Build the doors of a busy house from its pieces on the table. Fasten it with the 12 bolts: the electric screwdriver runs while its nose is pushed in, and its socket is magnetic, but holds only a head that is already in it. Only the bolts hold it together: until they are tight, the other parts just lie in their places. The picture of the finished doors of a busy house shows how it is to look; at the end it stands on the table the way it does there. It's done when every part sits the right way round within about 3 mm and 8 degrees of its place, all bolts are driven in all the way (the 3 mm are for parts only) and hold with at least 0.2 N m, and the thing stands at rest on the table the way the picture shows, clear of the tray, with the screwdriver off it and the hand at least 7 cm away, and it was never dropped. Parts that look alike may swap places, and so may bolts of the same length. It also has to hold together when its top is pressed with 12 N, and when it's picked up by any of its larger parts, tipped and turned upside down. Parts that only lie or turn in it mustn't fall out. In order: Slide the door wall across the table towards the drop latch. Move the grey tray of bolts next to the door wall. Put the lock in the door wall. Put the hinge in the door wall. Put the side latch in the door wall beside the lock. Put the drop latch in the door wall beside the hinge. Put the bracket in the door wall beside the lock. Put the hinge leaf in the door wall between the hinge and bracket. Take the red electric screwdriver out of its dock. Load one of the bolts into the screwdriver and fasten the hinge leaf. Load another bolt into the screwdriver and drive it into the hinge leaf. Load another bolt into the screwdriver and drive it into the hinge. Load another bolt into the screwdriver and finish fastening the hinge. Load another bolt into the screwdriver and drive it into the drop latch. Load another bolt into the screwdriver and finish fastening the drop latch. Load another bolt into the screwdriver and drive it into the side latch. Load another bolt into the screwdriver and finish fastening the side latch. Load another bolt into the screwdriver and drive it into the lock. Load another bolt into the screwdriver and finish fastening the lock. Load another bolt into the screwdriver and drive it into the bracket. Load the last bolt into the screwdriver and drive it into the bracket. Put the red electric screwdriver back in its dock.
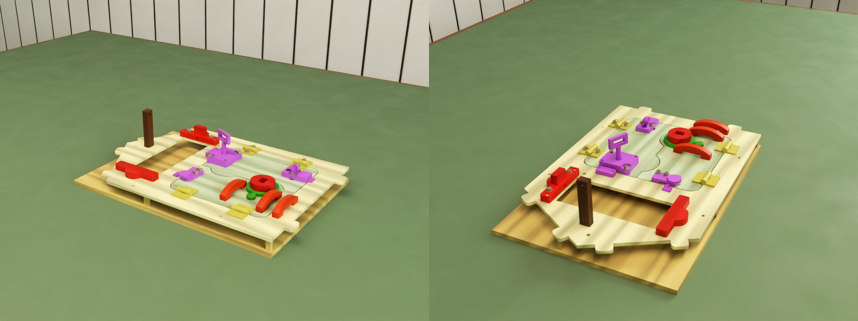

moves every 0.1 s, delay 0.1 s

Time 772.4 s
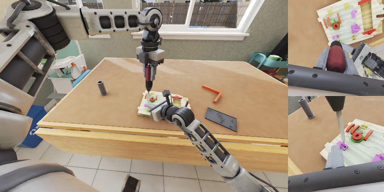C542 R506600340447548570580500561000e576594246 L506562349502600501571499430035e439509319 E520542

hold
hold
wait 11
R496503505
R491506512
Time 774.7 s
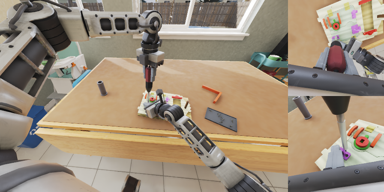C542 R500605348447548570579500561000e570593251 L506564349502600501571499430035e439509320 E520542

R501504500500500499500 L499501500
L499501500
L499502500500500501500
L500503499
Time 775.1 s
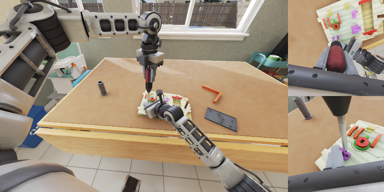C542 R500606348447548570579499561000e570593251 L506564349502600501571499430035e439510320 E520542

hold
L499503500
hold
hold
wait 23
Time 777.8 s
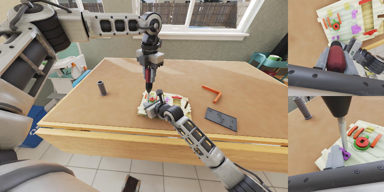C542 R500605348447548570579499561000e570593252 L506564349502600501571500430035e439510320 E520542

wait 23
L499501500
L499500500
L498499499
L497500499
hold
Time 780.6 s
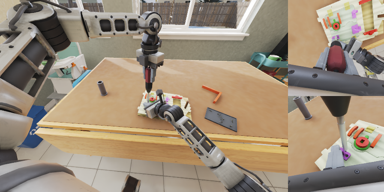C542 R500605348447548570579499561000e570593251 L505564349501600501571500430035e439510320 E520542

hold
L500500500
L501501500
L501502500
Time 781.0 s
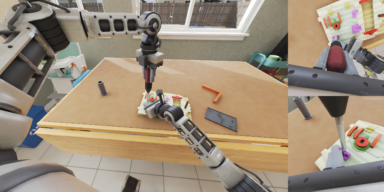C542 R500605348447548570579499561000e570593251 L505564349502600501571500430035e438510320 E520542

L501502500
hold
hold
hold
